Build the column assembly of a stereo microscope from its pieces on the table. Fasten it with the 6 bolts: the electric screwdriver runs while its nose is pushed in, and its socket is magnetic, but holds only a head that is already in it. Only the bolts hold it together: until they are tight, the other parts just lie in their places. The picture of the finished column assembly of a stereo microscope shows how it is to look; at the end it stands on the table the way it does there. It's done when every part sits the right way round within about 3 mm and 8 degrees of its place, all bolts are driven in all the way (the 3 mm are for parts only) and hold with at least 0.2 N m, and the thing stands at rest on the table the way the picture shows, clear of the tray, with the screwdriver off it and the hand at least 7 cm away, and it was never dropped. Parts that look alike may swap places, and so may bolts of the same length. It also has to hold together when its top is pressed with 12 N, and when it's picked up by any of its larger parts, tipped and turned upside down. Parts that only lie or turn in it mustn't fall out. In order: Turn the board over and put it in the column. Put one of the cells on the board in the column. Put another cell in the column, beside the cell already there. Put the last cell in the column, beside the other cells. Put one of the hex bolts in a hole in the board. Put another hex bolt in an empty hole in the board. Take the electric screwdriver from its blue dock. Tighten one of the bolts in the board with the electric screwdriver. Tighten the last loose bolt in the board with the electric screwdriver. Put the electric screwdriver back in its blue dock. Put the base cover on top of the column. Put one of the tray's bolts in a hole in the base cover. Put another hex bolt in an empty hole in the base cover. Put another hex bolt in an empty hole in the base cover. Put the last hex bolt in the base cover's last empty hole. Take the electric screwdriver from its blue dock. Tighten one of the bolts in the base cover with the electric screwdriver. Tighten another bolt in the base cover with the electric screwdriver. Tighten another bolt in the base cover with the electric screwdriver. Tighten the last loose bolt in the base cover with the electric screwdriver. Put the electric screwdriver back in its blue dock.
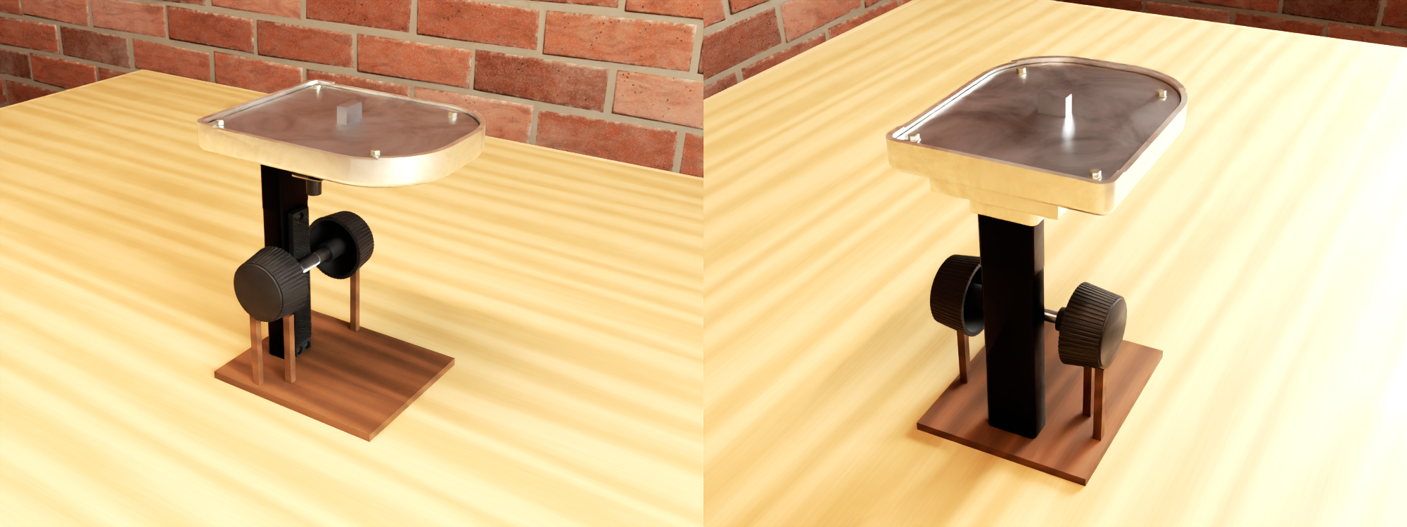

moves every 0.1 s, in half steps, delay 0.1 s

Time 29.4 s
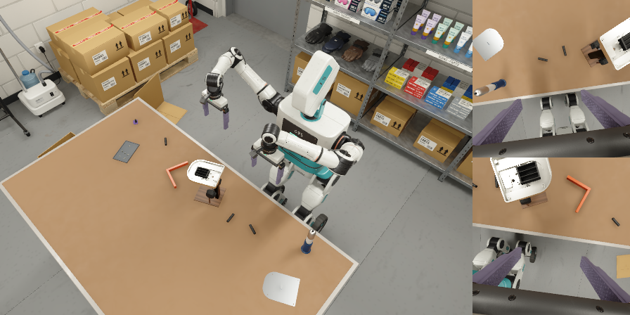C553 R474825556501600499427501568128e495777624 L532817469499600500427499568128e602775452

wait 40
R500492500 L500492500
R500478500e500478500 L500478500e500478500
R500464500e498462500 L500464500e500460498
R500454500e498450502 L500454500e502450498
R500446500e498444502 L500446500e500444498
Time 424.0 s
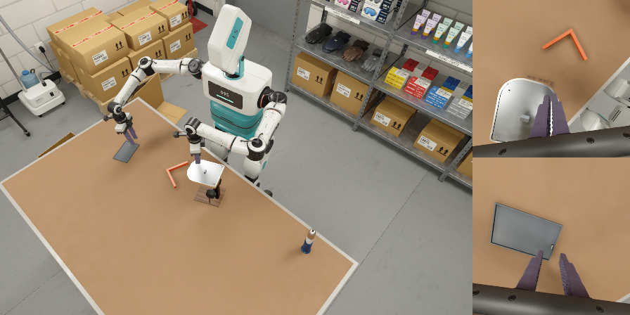C553 R347899586517598496517501599036e376807647 L451853513499600501491499600005e521794486

hold
hold
hold
hold
hold
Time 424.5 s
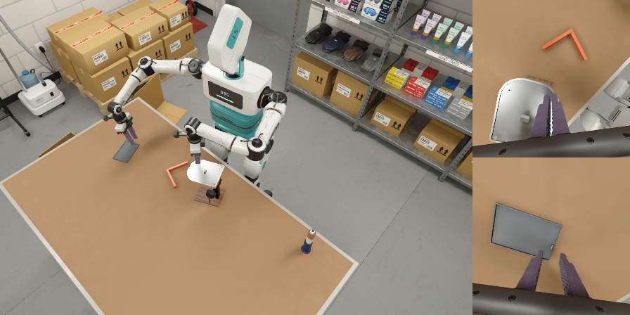C553 R347899586517598496517501599036e376807647 L451853513499600501491499600005e521794486

hold
hold
hold
hold
hold
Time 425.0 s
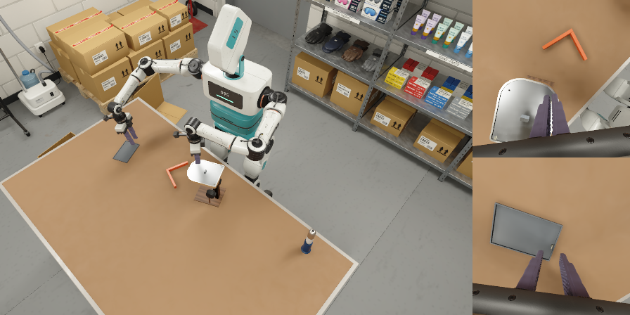C553 R347899586517598496517501599036e376807647 L451853513499600501491499600005e521794486

hold
hold
hold
hold
hold
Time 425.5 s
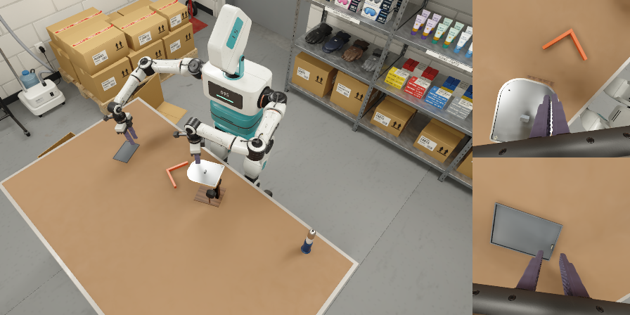C553 R347899586517598496517501599036e376807647 L451853513499600501491499600005e521794486

hold
hold
hold
hold
hold
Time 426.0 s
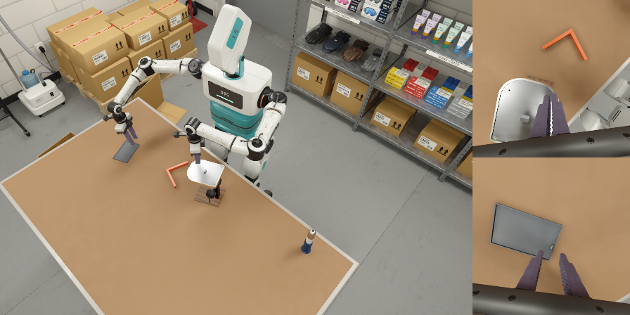C553 R347899586517598496517501599036e376807647 L451853513499600501491499600005e521794486

hold
hold
hold
hold
hold
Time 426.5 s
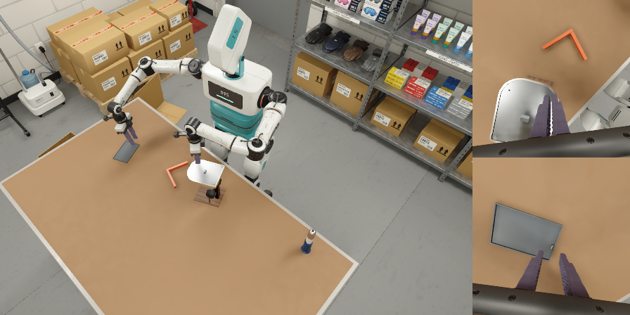C553 R347899586517598496517501599036e376807647 L451853513499600501491499600005e521794486

hold
hold
hold
hold
hold
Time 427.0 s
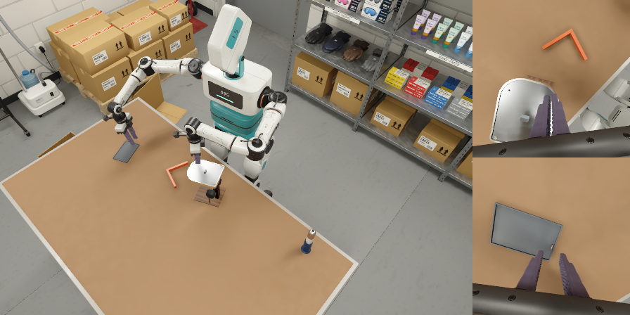C553 R347899586517598496517501599036e376807647 L451853513499600501491499600005e521794486

hold
hold
hold
hold
hold
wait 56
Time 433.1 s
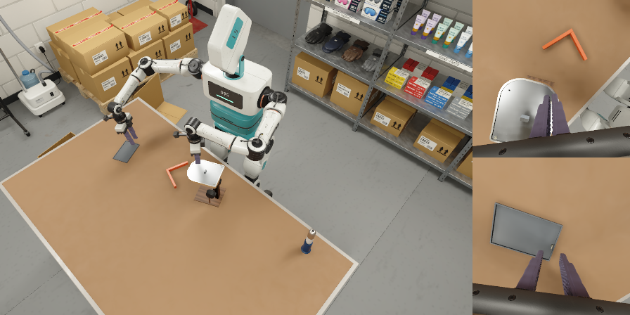C553 R347899586517598496517501599036e376807647 L451853513499600501491499600005e521794486

hold
hold
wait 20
R500500500500500500472
R498502500501500504500
R494506501501502508500
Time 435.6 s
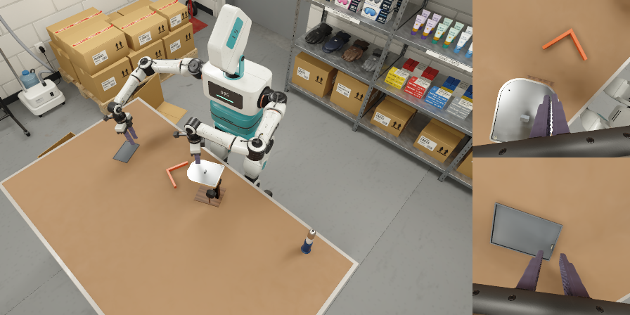C553 R347899586517599496517501599036e376807647 L451853513499600501491499600005e521794486

R488510502504502514500
R484516501505502519500
R486516498503500520500
R492514499500500514500
R496510501499500508500
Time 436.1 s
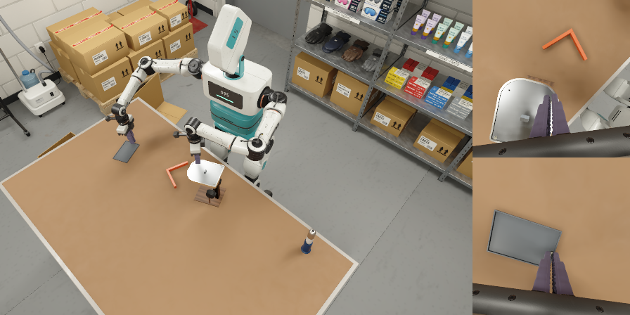C553 R344902586502600499518501598005e376807648 L451853513499600501491499600005e521794486

R498508500
R498506500
R498504498
R495504497
R493502493
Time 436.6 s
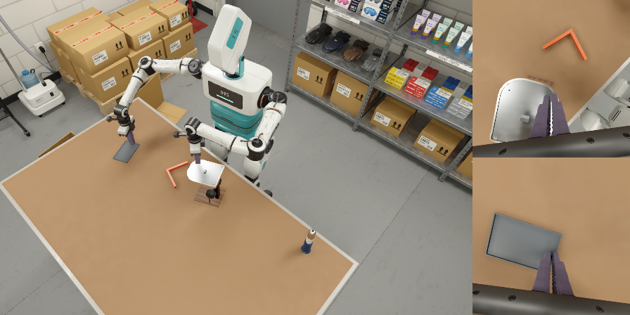C553 R343904586500600499518501598006e376808647 L451853513499600501491499600005e521794486

R491502491 L500504500
R490502489
R490502487
R490502487
R490502489
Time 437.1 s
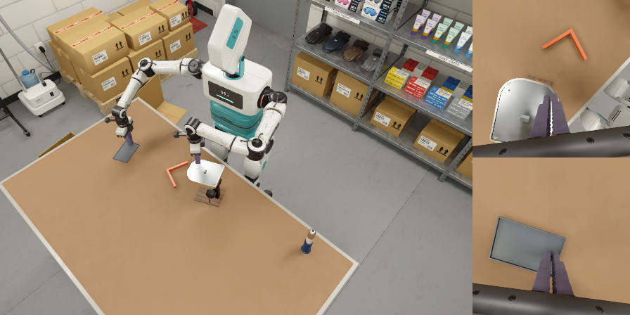C553 R341904584500600499518501598006e375809644 L451853513499600501491499600005e521794486

R493502493
R495502495
R495502497
hold
hold
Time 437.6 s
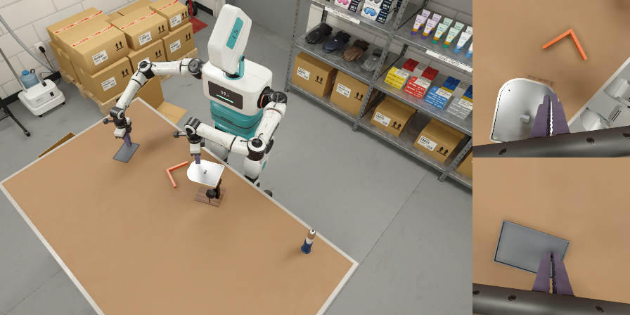C553 R339904582500600499518501598005e375810643 L451853513499600501491499600005e521794486

hold
hold
hold
hold
L500504500500500500514
L500504500500500500507
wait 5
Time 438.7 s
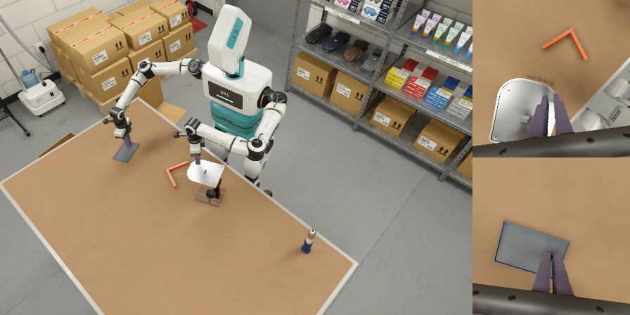C553 R339904582500600499518501598006e375810643 L451854513499600501491499600012e521795486

R500500500 L500496500
R502496500 L500492500
R504488499499502496500 L500486500
R508482499498502490531 L500480500
R510482496497500484500 L500478500
